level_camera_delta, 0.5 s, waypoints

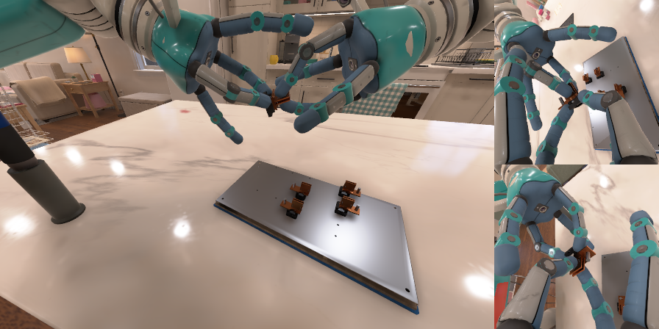R 51 45 221, -88 46 7, 47 88 5, 2, tips 0 -8 124, 80 0 120, 0 8 123, -82 0 119. L 19 44 222, 88 48 -7, -16 14 -98, 13, tips 0 12 123, 77 0 122, 0 -15 123, -76 0 122. Base. Camera 256, 0 56 83, 100 0 0

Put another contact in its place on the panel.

R500500500500500500498t500507496i500500500m500491495r503500501 L500500500500500500511t500506500i500500500m500494500r499500499 B501500500
